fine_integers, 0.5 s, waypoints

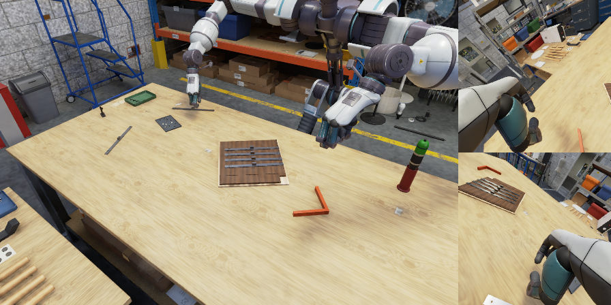R 453 -515 77, -13 1 -99, 84 53 -10, 9, tips 24 37 134, 26 79 135, 9 54 92. L 692 388 357, 0 0 -100, -98 18 0, 5, tips 24 -40 133, 27 -76 135, 9 -55 93. Base. Camera 1368 659 844, -56 -57 -60, -70 71 -3
45311,-51470,7691,-14636,-26481,784,934,2434,3680,13365,2637,7915,13536,883,5393,9229,69240,38841,35739,-20133,24113,-54,520,2380,-3984,13326,2660,-7627,13531,899,-5461,9263,0,0,0

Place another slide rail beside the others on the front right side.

42985,-60021,5563,-15006,-26258,790,936,2444,3673,13357,2638,7921,13532,884,5394,9241,69154,38834,35395,-20155,24136,17,570,2388,-3990,13326,2658,-7629,13525,897,-5464,9275,-5,-11,1
